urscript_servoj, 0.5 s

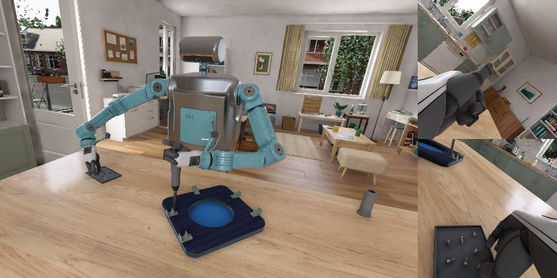R joints 13 66 -21 94 98 -46 -31, 439 -368 17, -11 24 -96, 86 51 3, 0, tips 18 36 106, 18 58 107, 6 44 74. L joints 38 31 -41 97 118 -15 16, 555 26 249, -1 -100 10, -100 1 -5, 0, tips 66 -95 79, 22 -33 68, 5 -29 63. Torso joints 268. Base. Camera 1108 356 497, -91 -27 -30, -31 95 7
servoj([0.2205, 1.1575, -0.3716, 1.6383, 1.7100, -0.7974, -0.5390]) # right
rq_move(255) # right
set_thumb([0.018, 0.036, 0.106]) # right
set_index([0.018, 0.058, 0.107]) # right
set_middle([0.006, 0.044, 0.074]) # right
servoj([0.6687, 0.5389, -0.7120, 1.6976, 2.0680, -0.2589, 0.2859]) # left
rq_move(255) # left
set_thumb([0.066, -0.095, 0.079]) # left
set_index([0.022, -0.033, 0.068]) # left
set_middle([0.005, -0.029, 0.063]) # left
set_torso([0.268])
set_base([0.000, 0.000, 0.0000])

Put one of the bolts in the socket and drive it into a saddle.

servoj([0.2239, 1.1566, -0.3727, 1.6376, 1.7085, -0.7995, -0.5372]) # right
set_thumb([0.017, 0.036, 0.106]) # right
set_middle([0.006, 0.044, 0.073]) # right
servoj([0.6532, 0.5278, -0.6994, 1.6863, 2.0715, -0.2720, 0.2685]) # left
set_thumb([0.063, -0.096, 0.080]) # left
set_index([0.022, -0.036, 0.061]) # left
set_middle([0.005, -0.034, 0.058]) # left
set_base([0.000, 0.000, 0.0001])
